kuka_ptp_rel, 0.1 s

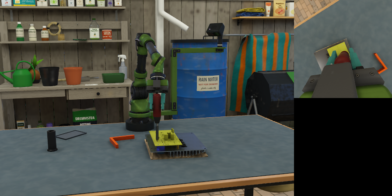R joints -11 11 -8 103 -23 50 14, 467 -1 217, 40 -13 -91, -31 -95 0, 40. Camera 1863 -316 510, -97 19 -17, 19 98 -1

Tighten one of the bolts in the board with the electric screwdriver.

PTP_REL {A1 -0.01, A2 0.07, A3 0.00, A4 0.07, A5 0.02, A6 -0.16, A7 0.09}
GRIP(0.3)
